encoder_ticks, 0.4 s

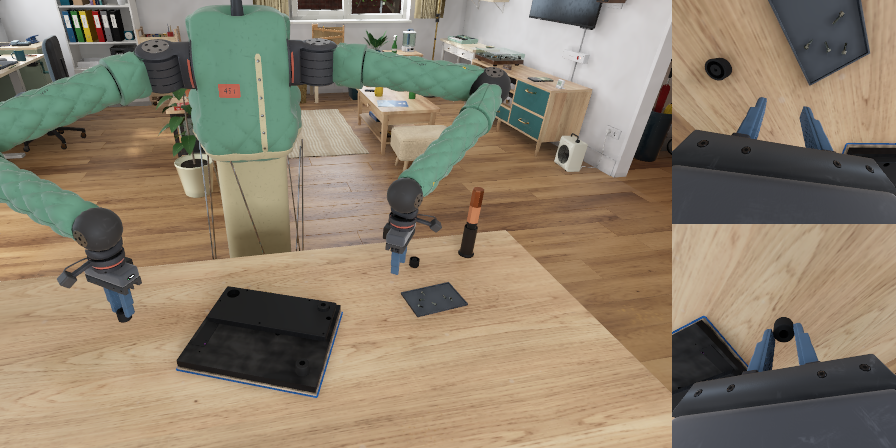R joints 71 57 -87 109 -104 82 -93, 719 -305 95, 0 -1 -100, -57 -82 1, 28. L joints 84 67 -108 117 76 -70 108, 631 373 68, 0 1 -100, 81 -58 0, 48. Torso joints 705. Base. Camera 1531 21 758, -84 17 -51, 19 98 1
2858,2692,1063,3283,862,2977,995,28,3001,2807,822,3384,2911,1246,3274,48,705,0,0,2048

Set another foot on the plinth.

2882,2587,1061,3218,871,2997,840,0,3002,2907,801,3433,2891,1260,3279,48,703,0,0,2048
